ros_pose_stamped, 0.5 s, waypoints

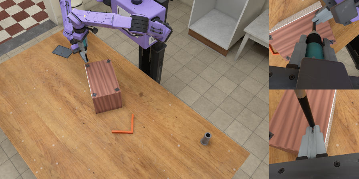R 458 -32 999, 9 81 -58, 99 -11 0, 2. L 460 -17 1135, 0 0 -100, -88 -47 0, 31. Base. Camera 929 951 2122, -39 -44 -81, -74 67 0
right_pose: {position: {x: 0.4583, y: -0.0317, z: 0.9988}, orientation: {x: -0.662, y: -0.595, z: -0.339, w: 0.305}}
right_gripper: {position: 0.0016}
left_pose: {position: {x: 0.4601, y: -0.0170, z: 1.1349}, orientation: {x: -0.857, y: 0.516, z: -0.002, w: 0.001}}
left_gripper: {position: 0.0310}
base: {forward: 0.0000, left: 0.0000, turn_left: 0.000}

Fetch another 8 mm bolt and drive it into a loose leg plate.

right_pose: {position: {x: 0.4579, y: -0.0319, z: 0.9987}, orientation: {x: -0.661, y: -0.595, z: -0.339, w: 0.305}}
right_gripper: {position: 0.0000}
left_pose: {position: {x: 0.4590, y: -0.0275, z: 1.1330}, orientation: {x: -0.856, y: 0.515, z: 0.018, w: 0.044}}
left_gripper: {position: 0.0000}
base: {forward: 0.0001, left: 0.0000, turn_left: 0.000}
